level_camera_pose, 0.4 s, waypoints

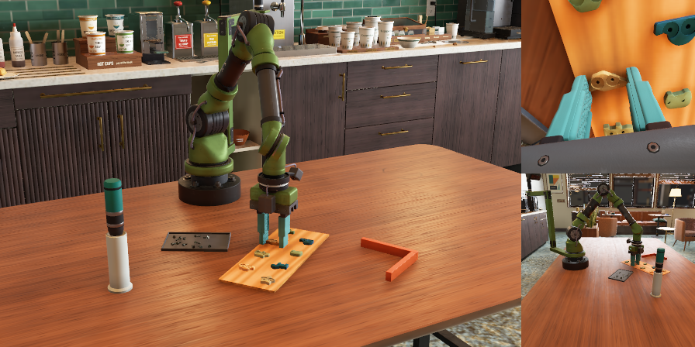R 27 585 1374, 0 100 0, 90 0 -43, 37. Camera 605, 0 30 95, 100 0 0
R507646594500600500590500457037

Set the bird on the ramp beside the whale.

R507646594500600500590500456049
